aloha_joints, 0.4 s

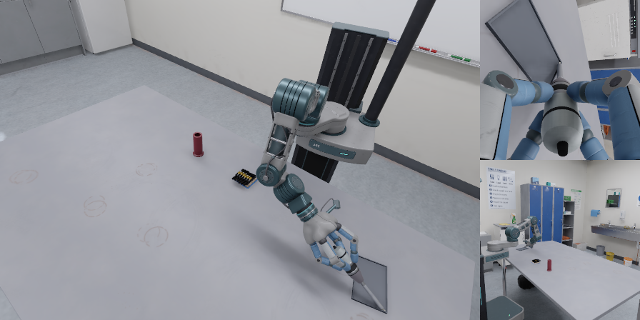R joints 33 -29 58 111 -60 -10 -14, 612 166 79, 32 83 -45, 88 -8 47, 26, tips 0 -23 154, 24 0 154, 0 22 154, -23 0 154. Torso joints 573. Base. Camera 1090 -16 785, -70 -24 -67, -39 92 7
[0.582, -0.508, 1.004, 1.943, -1.039, -0.172, -0.244, 0.16, 0.000, -0.023, 0.154, 0.024, 0.000, 0.154, 0.000, 0.022, 0.154, -0.023, 0.000, 0.154, 0.573, 0.000, 0.000, 0.000]

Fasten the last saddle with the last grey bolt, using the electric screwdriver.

[0.578, -0.509, 1.008, 1.942, -1.039, -0.179, -0.246, 0.07, 0.001, -0.005, 0.145, -0.012, -0.004, 0.130, 0.003, -0.008, 0.134, 0.010, -0.004, 0.131, 0.573, 0.000, 0.000, 0.000]
